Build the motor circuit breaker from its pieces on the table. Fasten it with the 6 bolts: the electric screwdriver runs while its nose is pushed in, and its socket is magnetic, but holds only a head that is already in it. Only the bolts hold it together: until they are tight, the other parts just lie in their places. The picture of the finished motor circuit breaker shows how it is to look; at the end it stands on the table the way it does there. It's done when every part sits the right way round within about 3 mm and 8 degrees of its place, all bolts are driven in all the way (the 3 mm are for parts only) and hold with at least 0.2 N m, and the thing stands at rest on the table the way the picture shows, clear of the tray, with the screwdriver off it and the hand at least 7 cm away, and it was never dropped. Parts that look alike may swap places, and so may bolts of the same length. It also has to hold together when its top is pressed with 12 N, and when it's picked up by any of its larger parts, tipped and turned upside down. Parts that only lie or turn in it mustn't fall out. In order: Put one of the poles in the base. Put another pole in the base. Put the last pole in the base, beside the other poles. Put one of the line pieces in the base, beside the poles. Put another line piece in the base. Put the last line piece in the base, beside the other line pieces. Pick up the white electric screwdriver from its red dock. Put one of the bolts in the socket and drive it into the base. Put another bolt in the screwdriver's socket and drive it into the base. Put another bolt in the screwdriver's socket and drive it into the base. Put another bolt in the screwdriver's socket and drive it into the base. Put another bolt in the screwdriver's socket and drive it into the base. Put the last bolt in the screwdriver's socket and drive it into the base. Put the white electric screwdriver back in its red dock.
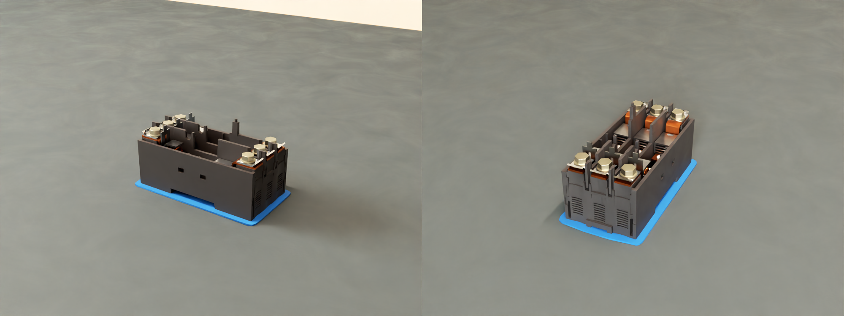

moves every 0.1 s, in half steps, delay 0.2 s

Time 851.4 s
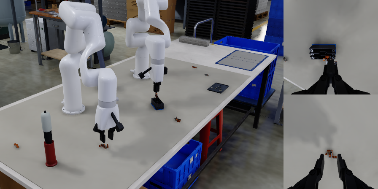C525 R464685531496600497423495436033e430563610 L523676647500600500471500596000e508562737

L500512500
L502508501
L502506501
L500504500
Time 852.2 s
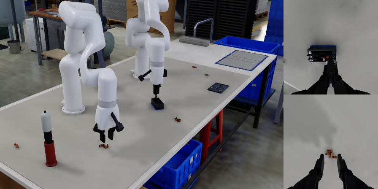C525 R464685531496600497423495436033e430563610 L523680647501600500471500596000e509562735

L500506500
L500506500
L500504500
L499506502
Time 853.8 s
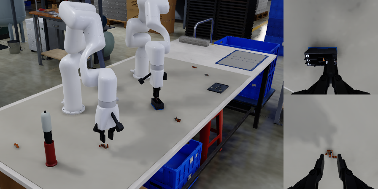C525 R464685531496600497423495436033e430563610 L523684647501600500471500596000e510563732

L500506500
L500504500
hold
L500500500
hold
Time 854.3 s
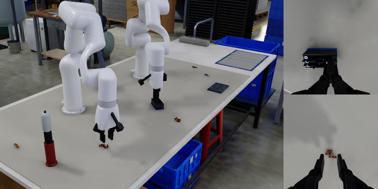C525 R464685531496600497423495436033e430563610 L523686647501600500471500596000e510564731

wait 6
L500500500500500500514
hold
L500500500500500500505
L500498500
L500490500
L501478498
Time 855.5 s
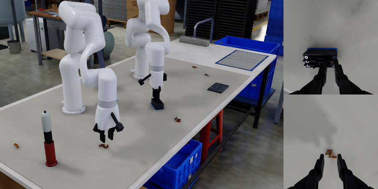C525 R464685531496600497423495436033e430563610 L523686647501600500471500596020e510564731

L501468498
L502464501
L500464500
L501472498
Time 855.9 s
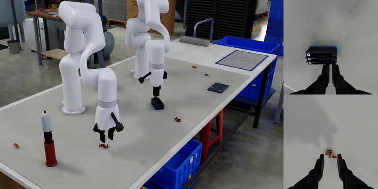C525 R464685531496600497423495436033e430563610 L523682647501600500471500596006e509563733

L500482500
hold
hold
hold
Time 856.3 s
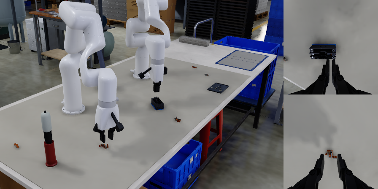C525 R464685531496600497423495436033e430563610 L523676647501600500471500596006e508562737

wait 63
R500506500
R501514498
R503526499
R502534496499500502500
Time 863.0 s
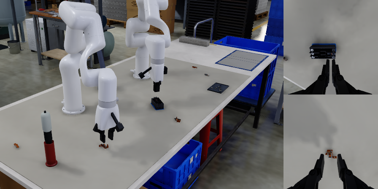C525 R464686531496600497423495436033e430563610 L523675647501600500471500596006e508562737

R500536500
R500532500
R500522500
R502514501
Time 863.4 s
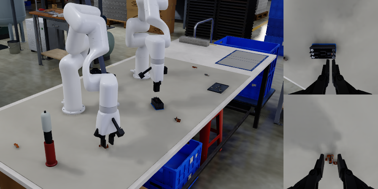C525 R465692531495600496423494436033e436566608 L523675647501600500471500596006e508562737

R501506498
R498504499
hold
hold
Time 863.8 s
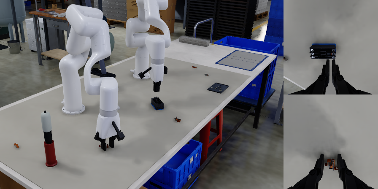C525 R465696531495600496423494436033e439567607 L524675647501600500471500596006e508562737

R499500502500500500467
hold
R500500500
hold
hold
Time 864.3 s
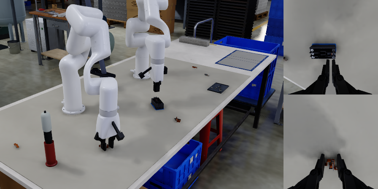C525 R465696531496600496423494436026e439567607 L523675647501600500471500596006e508562737

hold
hold
hold
hold
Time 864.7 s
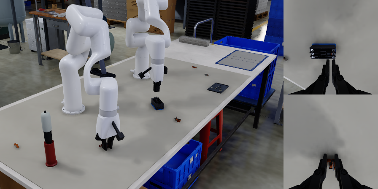C525 R465696531495600496423494436018e439567607 L523675647501600500471500596006e508562737

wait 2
R500496500
R500488500
R501478498
R499470497
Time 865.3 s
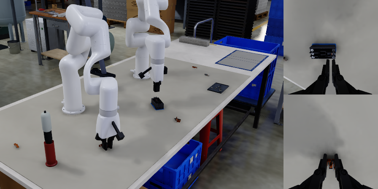C525 R465695531495600496423494436018e439567607 L523676647501600500471500596006e508562737

R499462497
R498462499
R499472502
R499484502
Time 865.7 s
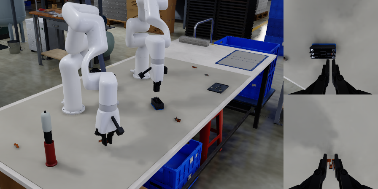C525 R465688531496600496423494436018e434565609 L523676647501600500471500596006e508562737

R502492501
hold
hold
hold
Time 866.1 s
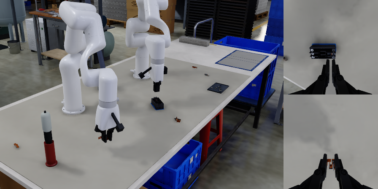C525 R464685531495600496423494436018e430563610 L523676647501600500471500596006e508562737

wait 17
L500498500500500500503
R504498509502504501500 L498496495498498504500
R510496519506510501500 L499492486497494510500
R522492535513520500500 L497488471494488519500
R530488550521530500500 L495486459492482527500
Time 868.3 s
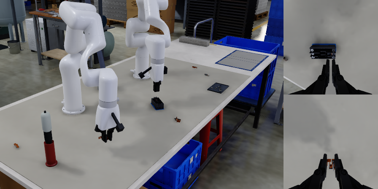C525 R465685532495600497423494437018e430563610 L523675646500600500470500595006e508562737

R540484569527540501500 L492482443491476538500
R544482583531546501500 L492482434489472546500
R551482591535552498500 L492482427487470550500
R551482591537554499500 L489484428485470549500
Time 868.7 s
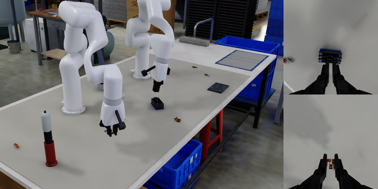C525 R471683542496599511411501455018e430562611 L522672637481598493458498591008e512563733

R552486594538556500500 L491486436486474543500
R555488596538556500500 L498490449491478534500
R555492596538556498500 L497492464494486524500
R555492596538556498500 L496496478496490516500
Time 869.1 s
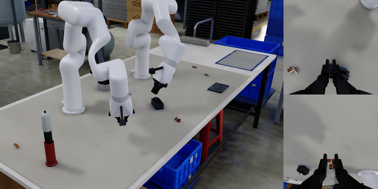C525 R482679562505593536400508494018e428562612 L520668623452585477442489581008e519568726

R554496598537556499500 L500500491495494509500
R555500596537556499500 L499500497
R553504595537556499500
R549504586535554498500
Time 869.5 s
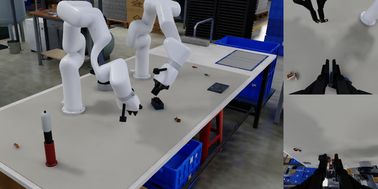C525 R493678582524581554407504536018e426561614 L520667617444577470437484576008e522570723

R541506572529546497500
R532506558523538499500
R525504538516528500500
R515504526510516499500
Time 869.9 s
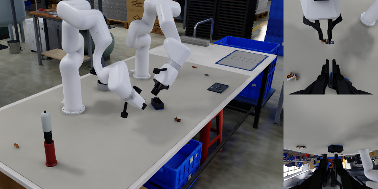C525 R504679601546566559427491567018e425560616 L519667617444577469437484576008e522570723

R507502513
hold
R500500500500502500500
hold
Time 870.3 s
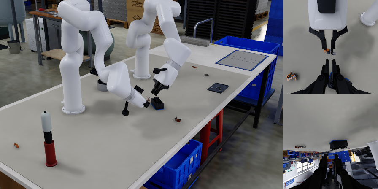C525 R508679607554561558437485576018e425560617 L519667617444577469437484576008e522570723

hold
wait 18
L498502499
L495506497
L488514496501502498500
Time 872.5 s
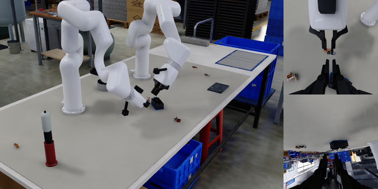C525 R508679607555561557437485576018e424560617 L520667617444577469437484576008e522570723

L485518494
L486518492
L490518493
L491514495
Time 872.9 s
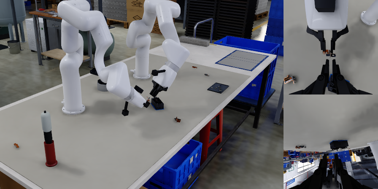C525 R508679607555561557437485576018e424560617 L517670616444577470438485577008e522571722

L493508496
hold
hold
hold
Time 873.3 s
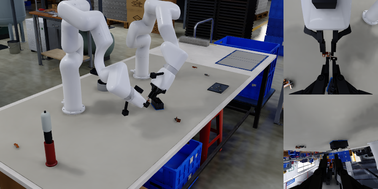C525 R508679607555561557437485576018e424560617 L516673615444578470438485577008e522572720

L500500500500500500492
hold
hold
hold
hold
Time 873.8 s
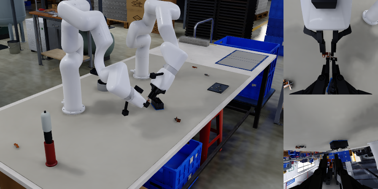C525 R507679607555561557437485576018e424560617 L515673615444577470438485577002e522572720

hold
hold
hold
hold
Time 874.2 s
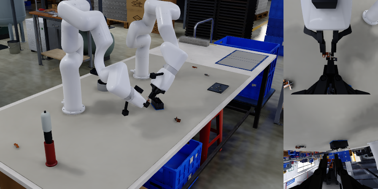C525 R507679607555561557437485576018e424560617 L515673615444577470438485577000e522572720

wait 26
R500500500500500500515
hold
hold
hold
L500500500
hold
